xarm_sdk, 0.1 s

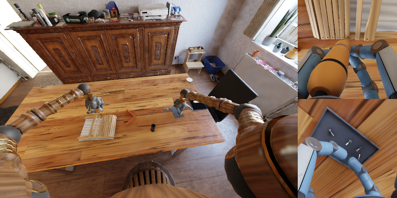R 642 -398 35, 0 0 -100, -100 4 0, 9, tips 0 -15 163, 146 0 158, 0 14 163, -146 0 158. L 678 364 169, 1 0 -100, -64 77 -1, 6, tips 0 18 175, 9 -11 171, -6 -8 173, -8 6 172. Base. Camera 111 -12 989, 61 -9 -79, -14 -99 0
right.set_servo_cartesian([642.4, -398.4, 34.6, -179.8, 0.0, -92.3])
right.set_gripper_position(39)
right.move_thumb(0.0, -14.5, 162.7)
right.move_index(146.0, -0.1, 157.7)
right.move_middle(0.5, 14.1, 162.6)
right.move_ring(-145.9, -0.1, 157.7)
left.set_servo_cartesian([678.4, 364.3, 169.3, -179.7, 0.3, -140.3])
left.set_gripper_position(26)
left.move_thumb(0.0, 18.0, 175.2)
left.move_index(9.3, -11.2, 171.1)
left.move_middle(-5.9, -7.6, 172.6)
left.move_ring(-7.6, 6.3, 172.0)
base.move(0.0, 0.0, 0.0)

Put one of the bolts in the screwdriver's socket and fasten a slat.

right.set_servo_cartesian([642.8, -398.2, 34.4, -179.8, 0.0, -92.4])
right.set_gripper_position(40)
right.move_thumb(0.0, -14.6, 162.8)
right.move_index(146.0, -0.1, 157.8)
right.move_middle(0.4, 14.4, 162.8)
right.move_ring(-145.9, -0.2, 157.9)
left.set_servo_cartesian([676.9, 365.1, 164.8, -180.1, 0.1, -140.4])
left.set_gripper_position(0)
left.move_thumb(0.0, 9.1, 170.2)
left.move_index(0.6, -0.4, 166.3)
left.move_middle(-0.1, 2.8, 166.0)
left.move_ring(1.8, 0.4, 166.4)
base.move(0.0, -0.1, 0.0)
